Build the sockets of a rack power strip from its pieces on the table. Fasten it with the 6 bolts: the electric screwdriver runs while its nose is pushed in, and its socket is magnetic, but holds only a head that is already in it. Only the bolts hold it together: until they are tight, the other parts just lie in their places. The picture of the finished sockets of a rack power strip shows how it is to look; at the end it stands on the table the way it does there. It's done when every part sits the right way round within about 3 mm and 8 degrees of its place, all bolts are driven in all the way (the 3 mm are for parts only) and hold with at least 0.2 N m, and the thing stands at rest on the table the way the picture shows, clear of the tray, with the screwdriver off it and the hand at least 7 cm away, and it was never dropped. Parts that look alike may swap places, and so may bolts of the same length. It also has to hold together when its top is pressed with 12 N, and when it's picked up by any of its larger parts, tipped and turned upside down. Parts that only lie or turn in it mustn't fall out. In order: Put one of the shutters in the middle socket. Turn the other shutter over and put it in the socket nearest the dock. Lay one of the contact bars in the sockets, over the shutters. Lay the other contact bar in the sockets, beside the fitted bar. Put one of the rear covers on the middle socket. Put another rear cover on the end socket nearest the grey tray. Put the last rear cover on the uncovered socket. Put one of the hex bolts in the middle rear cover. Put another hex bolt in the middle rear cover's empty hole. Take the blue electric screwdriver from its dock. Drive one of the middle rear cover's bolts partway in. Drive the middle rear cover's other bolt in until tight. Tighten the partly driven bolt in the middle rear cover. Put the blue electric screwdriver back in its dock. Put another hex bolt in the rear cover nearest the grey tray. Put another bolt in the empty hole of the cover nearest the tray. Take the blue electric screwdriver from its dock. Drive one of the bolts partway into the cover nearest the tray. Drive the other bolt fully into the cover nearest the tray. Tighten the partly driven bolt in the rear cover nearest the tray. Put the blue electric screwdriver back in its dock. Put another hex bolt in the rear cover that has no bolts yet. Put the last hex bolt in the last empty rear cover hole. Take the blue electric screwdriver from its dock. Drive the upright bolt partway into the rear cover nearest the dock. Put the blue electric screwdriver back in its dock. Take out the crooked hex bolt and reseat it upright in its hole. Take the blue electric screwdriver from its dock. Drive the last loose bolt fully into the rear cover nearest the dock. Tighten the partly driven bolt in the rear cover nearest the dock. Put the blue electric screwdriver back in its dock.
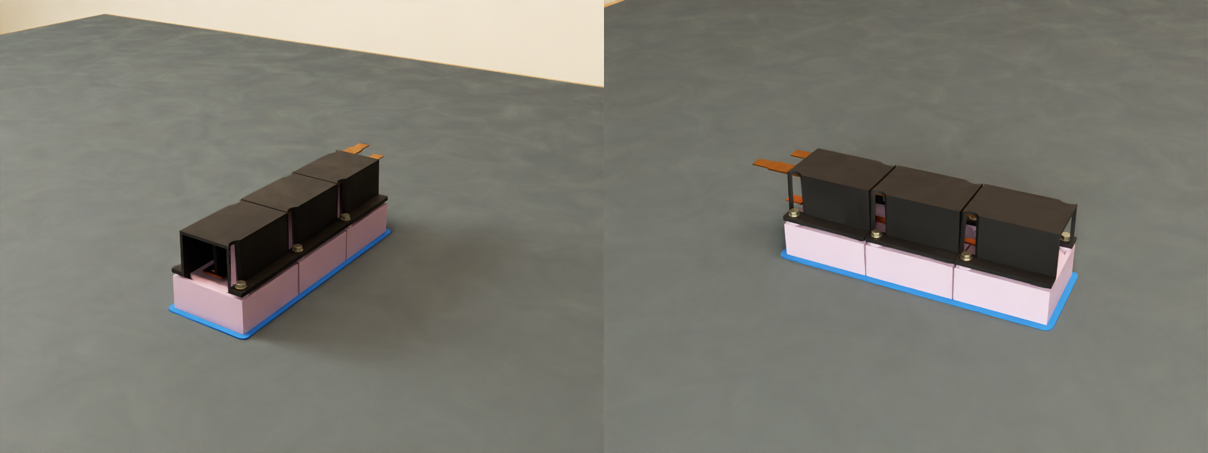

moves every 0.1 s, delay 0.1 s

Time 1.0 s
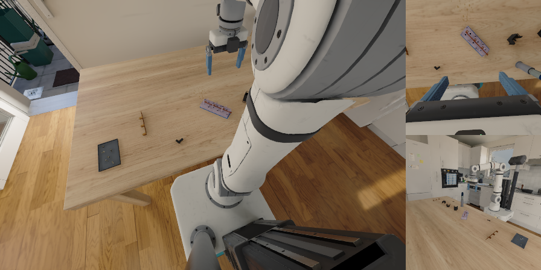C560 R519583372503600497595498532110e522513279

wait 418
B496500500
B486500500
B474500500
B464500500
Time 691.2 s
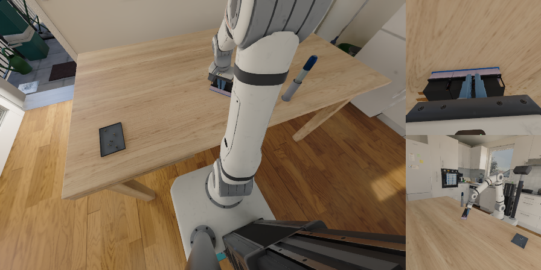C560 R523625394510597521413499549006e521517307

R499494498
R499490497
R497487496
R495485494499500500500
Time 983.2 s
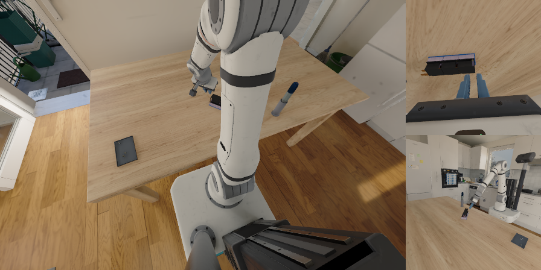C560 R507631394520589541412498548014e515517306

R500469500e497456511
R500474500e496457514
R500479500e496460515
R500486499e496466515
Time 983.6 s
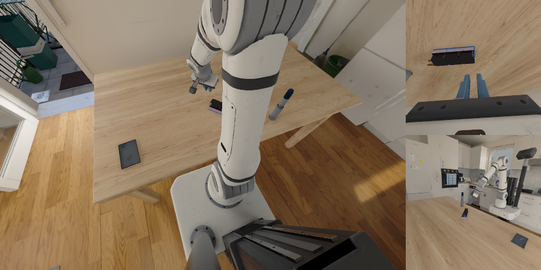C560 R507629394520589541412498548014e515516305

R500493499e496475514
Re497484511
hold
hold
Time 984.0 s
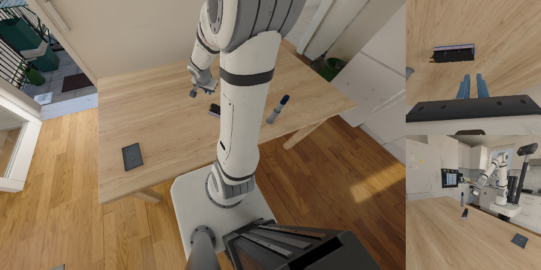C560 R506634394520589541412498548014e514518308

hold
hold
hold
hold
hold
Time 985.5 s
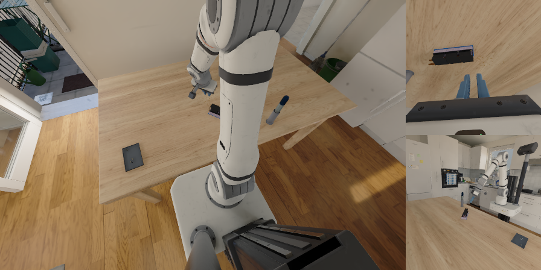C560 R505635393518589541414494550014e514518308

R467509486501511515500
R459512482501511516500
R455514481501510516500
R454515480501507516500
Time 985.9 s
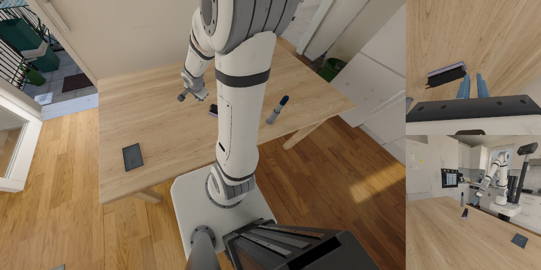C560 R490639387505591541426476563014e512517307

R453514479501505515500
R452514479500504514500
R451514479499503514500
R452514478498503514500
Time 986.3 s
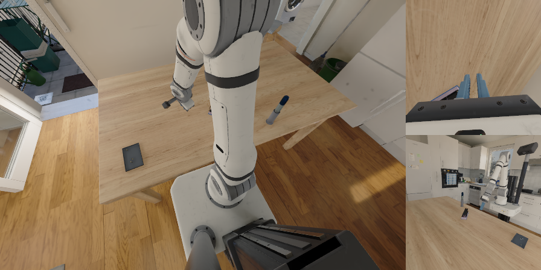C560 R470645379490590542438461568014e507518307

R452513477497503514500
R452514477497503514500
R453515477496503513500
R452515477495504513500
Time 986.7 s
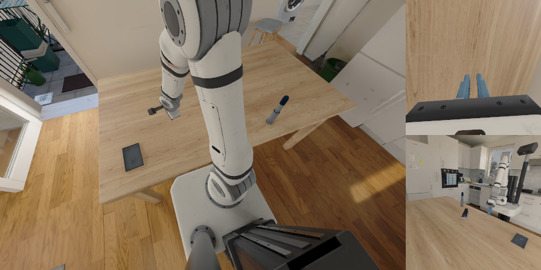C560 R450650370474588540450453572014e500520309

R451514477494504514500
R451513476493504514500
R452513476492504514500
R452512477491506515500
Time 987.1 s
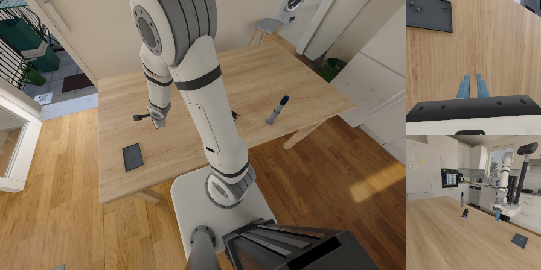C560 R430655361460585534464451580014e490524312

R453512479490509515500
R455511480489512515500
R457511480488515515500
R461510483488518515500
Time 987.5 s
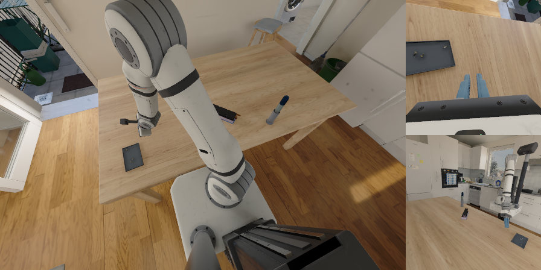C560 R411660352447580529487459590014e478530313

R464509486488520514500
R467509487488521514500
R469508487489522514500
R471507487490522513500
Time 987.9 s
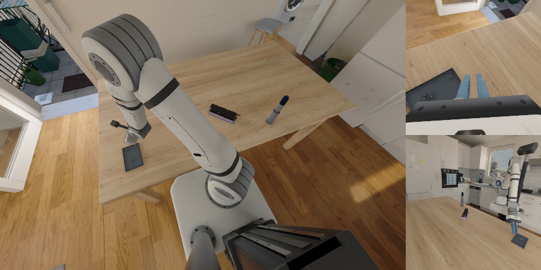C560 R396664346440573533522476595014e466537311

R473506488490521512500
R476507489491520512500
R479506491493518510500
R485505493495513507500
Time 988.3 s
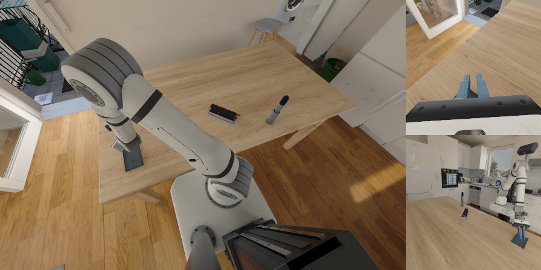C560 R385667342439568541553495585014e456543306

R491502495497507505500
hold
hold
R500500500500500500500
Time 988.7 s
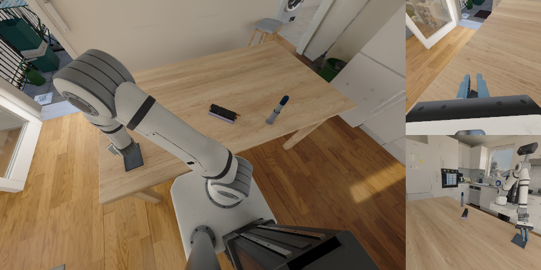C560 R382667340439566545561502579014e452546303

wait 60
R501501500
R501502500
R502505498501500501500
R504508497501501501500
R506510496501501501500
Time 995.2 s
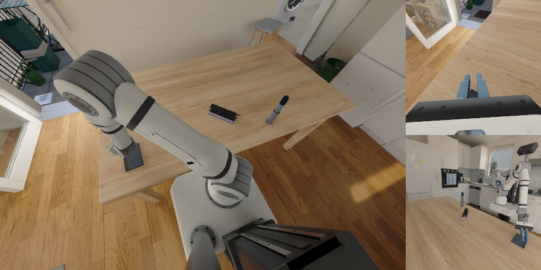C560 R382668340439565545561502579014e451546303

R507511496501501502500
R507513496502501502500
R507512495502501502500
R507512495502500502500
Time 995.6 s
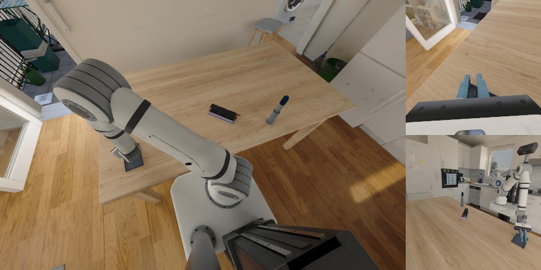C560 R385673338438563547562502579014e448550303

R507512495502500502500
R506512496501501502500
R505510496501501502500
R504508497
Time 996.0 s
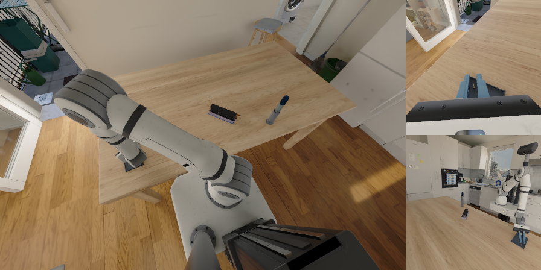C560 R388678336437560549562502578014e444555302

R503506498501500501500
R502503499
hold
hold
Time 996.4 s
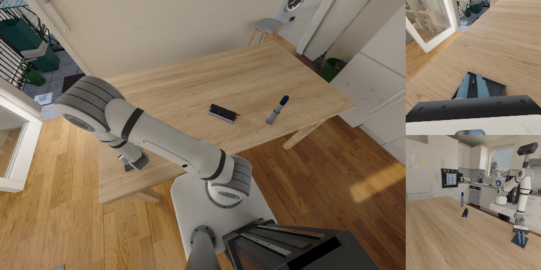C560 R389681335436558550563502578014e442558302

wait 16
R500501499
R500503499
R500505500500500501500
hold
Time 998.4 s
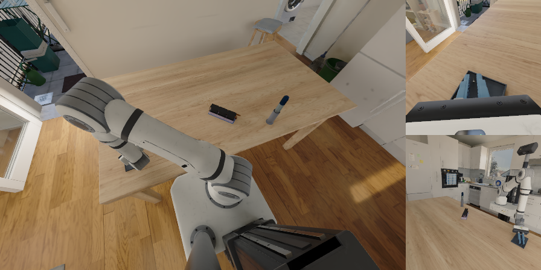C560 R389682335436558550563502578014e441559302

R500501500
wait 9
R500500500500500500495
hold
hold
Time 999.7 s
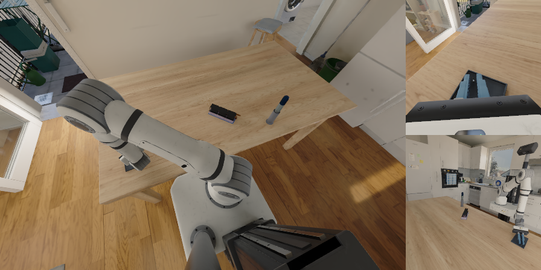C560 R389683335436558550563502578014e441560302

R500500500500500500496
R500500500500500500497
hold
hold
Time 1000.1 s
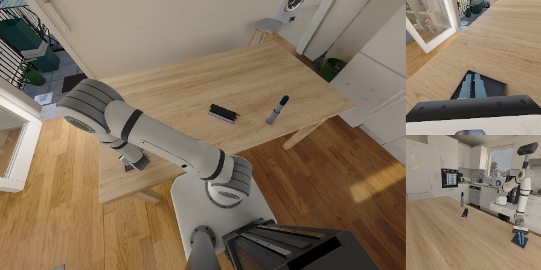C560 R389683335436558550563502578006e441560302

hold
hold
hold
hold
R500500500
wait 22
R500499500
R500497500
R501493500
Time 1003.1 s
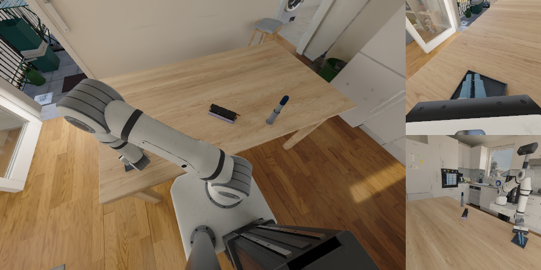C560 R389683335436558550563502578005e441560302

R502488501
R506483505498502499500
R514479509496503498500
R523475513494504497500
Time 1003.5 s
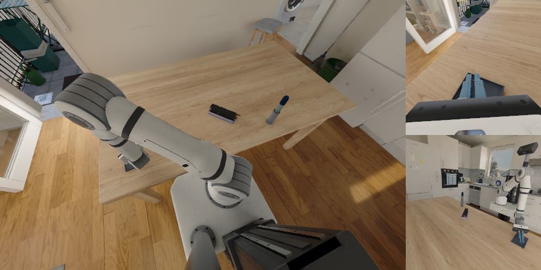C560 R390678336436559550563503577005e444555302

R531474516493506496500
R536475519492508495500
R540478522491508495500
R541479524490509495500
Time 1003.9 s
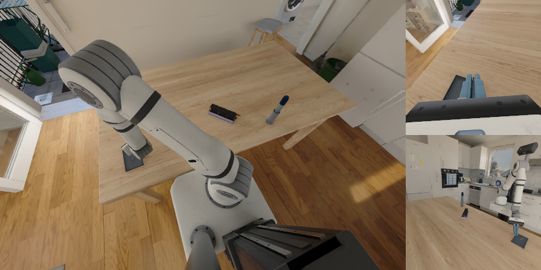C560 R402667343444567549570507571005e458541305

R541480525490510496500
R541482525490511496500
R542484526490512496500
R542486526490512496500
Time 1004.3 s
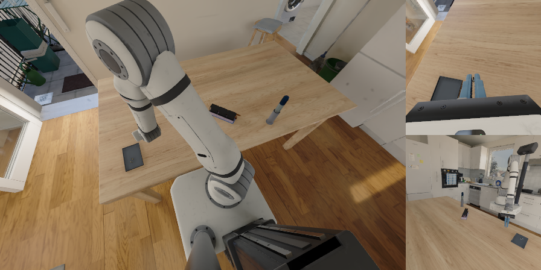C560 R420659353455577545579512560005e475530309

R543487525489513497500
R543489525489514497500
R544491525489515497500
R544493525489515497500
